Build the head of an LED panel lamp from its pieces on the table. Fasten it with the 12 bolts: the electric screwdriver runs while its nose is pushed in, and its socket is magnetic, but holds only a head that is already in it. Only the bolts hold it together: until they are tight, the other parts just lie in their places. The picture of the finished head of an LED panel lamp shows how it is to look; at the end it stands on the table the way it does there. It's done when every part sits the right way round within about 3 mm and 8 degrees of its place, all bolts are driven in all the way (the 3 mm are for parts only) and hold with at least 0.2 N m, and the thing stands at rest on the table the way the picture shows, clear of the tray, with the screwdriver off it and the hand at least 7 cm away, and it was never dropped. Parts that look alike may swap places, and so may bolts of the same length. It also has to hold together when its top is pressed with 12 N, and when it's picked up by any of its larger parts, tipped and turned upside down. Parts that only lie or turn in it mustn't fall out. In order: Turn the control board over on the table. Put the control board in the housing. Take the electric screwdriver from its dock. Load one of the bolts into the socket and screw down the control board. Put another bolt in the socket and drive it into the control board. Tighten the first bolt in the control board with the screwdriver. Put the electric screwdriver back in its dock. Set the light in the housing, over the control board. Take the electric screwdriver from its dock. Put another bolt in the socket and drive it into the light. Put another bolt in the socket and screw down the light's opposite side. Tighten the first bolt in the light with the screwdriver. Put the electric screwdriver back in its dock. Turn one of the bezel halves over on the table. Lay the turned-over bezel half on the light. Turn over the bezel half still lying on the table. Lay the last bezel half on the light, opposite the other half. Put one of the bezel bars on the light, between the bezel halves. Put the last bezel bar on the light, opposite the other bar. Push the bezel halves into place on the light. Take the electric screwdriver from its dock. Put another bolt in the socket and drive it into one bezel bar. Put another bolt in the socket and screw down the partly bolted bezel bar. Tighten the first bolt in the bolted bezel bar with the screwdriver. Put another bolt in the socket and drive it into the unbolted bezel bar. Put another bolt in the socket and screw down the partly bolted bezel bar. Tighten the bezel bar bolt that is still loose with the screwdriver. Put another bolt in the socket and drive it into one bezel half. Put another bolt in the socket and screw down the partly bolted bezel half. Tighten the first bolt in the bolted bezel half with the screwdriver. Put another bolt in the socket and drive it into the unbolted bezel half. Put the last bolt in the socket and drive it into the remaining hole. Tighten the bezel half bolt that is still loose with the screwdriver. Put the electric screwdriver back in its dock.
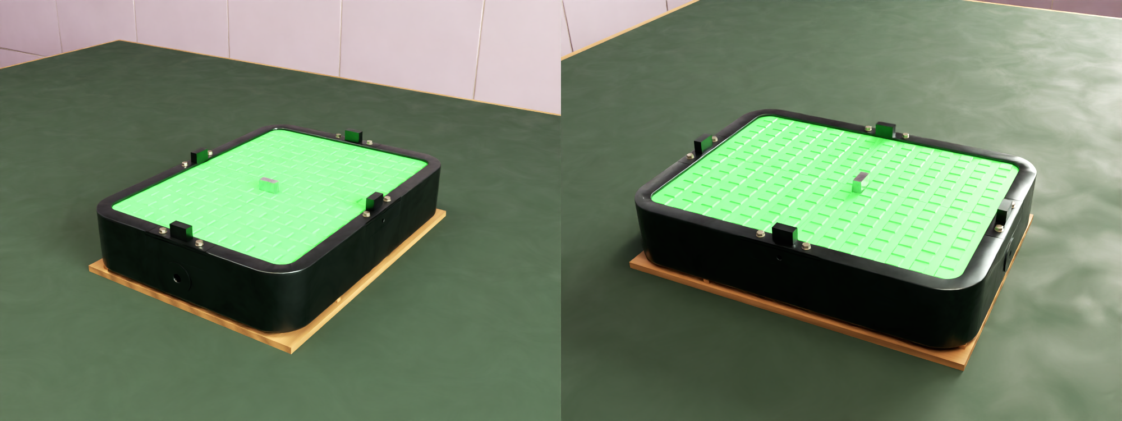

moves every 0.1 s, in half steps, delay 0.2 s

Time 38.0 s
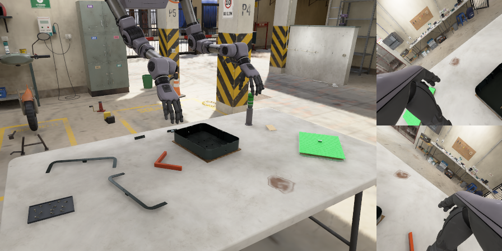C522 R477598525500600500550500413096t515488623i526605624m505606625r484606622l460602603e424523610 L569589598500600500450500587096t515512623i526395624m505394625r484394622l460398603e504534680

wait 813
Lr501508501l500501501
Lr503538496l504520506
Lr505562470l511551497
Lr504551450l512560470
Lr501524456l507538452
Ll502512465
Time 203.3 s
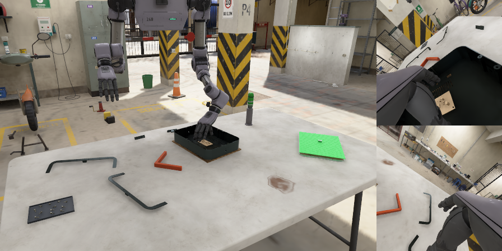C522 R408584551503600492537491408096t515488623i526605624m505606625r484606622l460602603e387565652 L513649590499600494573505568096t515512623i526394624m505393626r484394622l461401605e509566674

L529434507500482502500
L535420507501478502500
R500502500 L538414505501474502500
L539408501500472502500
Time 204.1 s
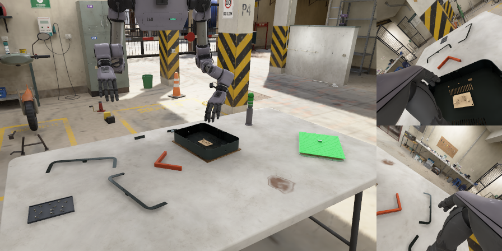C522 R408584551504600492537491408096t515488623i526605624m505606625r484606622l460602603e387565652 L527618591498600494548506588096t515512623i526394624m505393626r484394622l461401605e518562690

L533402483500468502500
L530404478498466500500
R500500498 L527408474498466500500
L525412467498466501500
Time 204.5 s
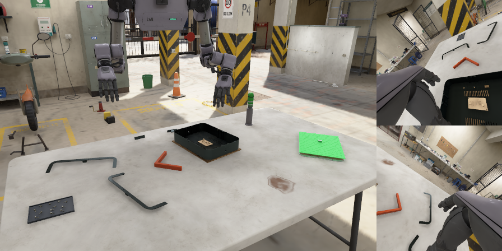C522 R408584551503600492537491408096t515488623i526605624m505606625r484606622l460602603e387565652 L534596588498600494527507596096t515512623i526394624m505393626r484394622l461401605e523561690

R500502498 L521420464498468500500
L514434468498472500500
L507454479500480500500
L504478491
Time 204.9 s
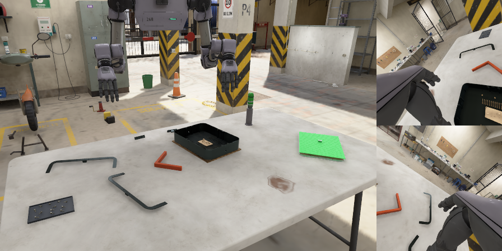C522 R408584550503600492537491408096t515488623i526605624m505606625r484606622l460602603e387565652 L539579581500600492502508600096t515512623i526394624m505393626r484394622l461401605e520565679

hold
hold
R500500500
hold
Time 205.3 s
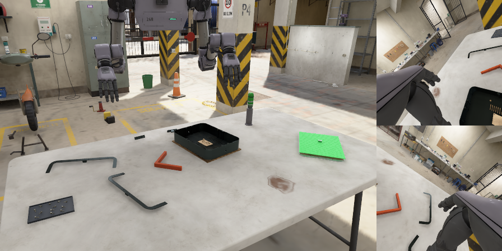C522 R408584551503600492537491408096t515488623i526605624m505606625r484606622l460602603e387565652 L540574579500600492496508600096t515512623i526394624m505393626r484394622l461401605e519565676

hold
B499502501
B496508505
B490519511
B484531518
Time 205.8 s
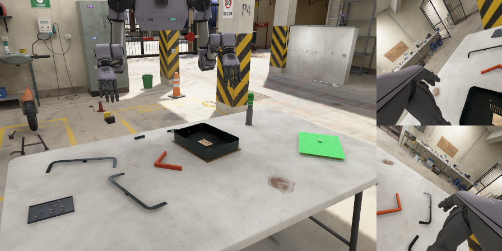C522 R409584551503600492538491408096t515488623i526605624m505606625r484606622l460602603e388565652 L541574580500600492496508600096t515512623i526394624m505393626r484394622l461400604e520565677

L505500503 B479541523
B474549528
B471554532
B469556533
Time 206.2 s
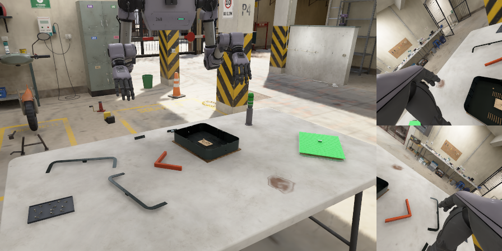C522 R431584560504600492544491411096t515488623i526605624m505606625r484606622l460602603e403565660 L560574598501600492489508599096t515512623i526394624m505393626r484394622l461400604e533565693

B469556533
B470555533
B472551531
B476544526
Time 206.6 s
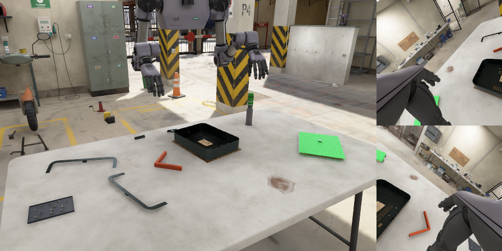C522 R461584577505600493552492415096t515488623i526605624m505606625r484606622l460602603e424565673 L586574627502600492480508598096t515512623i526394624m505393626r484394622l461400604e550565719

B482535520
B487525515
B493514509
hold
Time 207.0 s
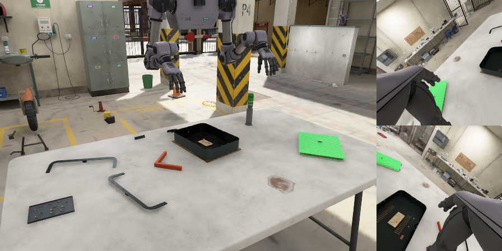C522 R481585590505600493558492419096t515488623i526605624m505606625r484606622l460602603e437565683 L602574648502600492473508596096t515512623i526394624m505393626r484394622l461400604e560565737

hold
hold
hold
hold
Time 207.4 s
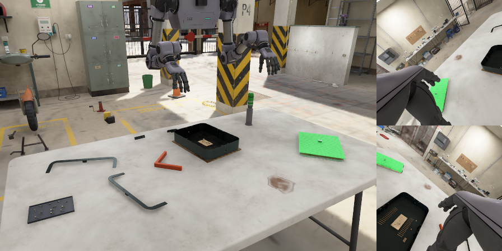C522 R482584590505600493558491419096t515488623i526605624m505606625r484606622l460602603e438565684 L603574649502600492473508596096t515512623i526394624m505393626r484394622l461399604e560565738

hold
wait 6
R500502500 L500502500
R500512500e500512500 L500512500e500512500
R500528500e500530500 L500528500e500530500
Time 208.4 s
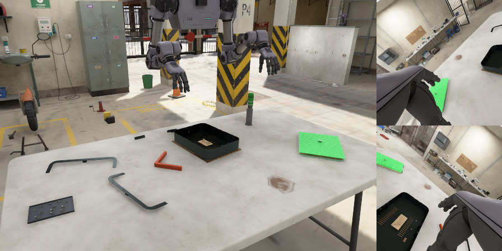C522 R482584590505600493558491419096t515488623i526605624m505606625r484606622l460602603e438565684 L603574649503600492473508596096t515512623i526394624m505393626r484394622l461399604e560565738

R500540500e500544500 L500540500e500544498
R500542500e500546500 L500542500e500546498
R500536500e500538500 L500536500e500538500
R500522500 L500522500
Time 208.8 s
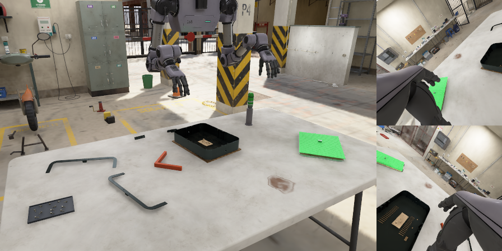C522 R482591590505600493558491419096t515488623i526605624m505606625r484606622l460602603e438573684 L603581649503600492473508596096t515512623i526394624m505393626r484394622l461399604e560573738

hold
hold
hold
hold
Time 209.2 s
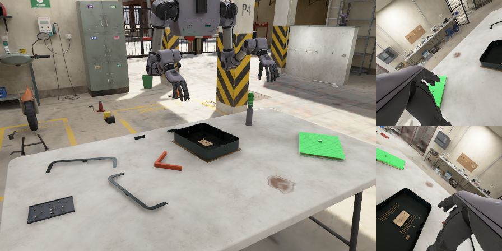C522 R482595590505600493558491419096t515488623i526605624m505606625r484606622l460602603e438575684 L603585649503600492473508596096t515512623i526394624m505393626r484394622l461399604e560575738

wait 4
L501502502499502504500
L501504506500504508500
L505508512501506515500
L507510512501508521500
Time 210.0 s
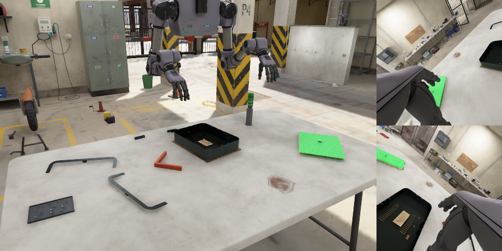C522 R482595590505600493558491419096t515488623i526605624m505606625r484606622l460602603e438575684 L603585650501600492474508596096t515512623i526394624m505393626r484394622l460399604e564574741

L510514519500510527500
L511516521501512531500
L511520523502512533500
L509518523502510535500
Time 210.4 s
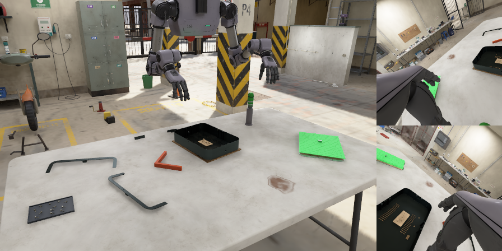C522 R482595590505600493558491419096t515488623i526605624m505606625r484606622l460602603e438575684 L604588653485599493479503598096t515512623i526394624m505393626r484394622l460399604e587564756

L507520522501510537500
L509522523503508538500
L511524521503506538500
L509524521503506538500
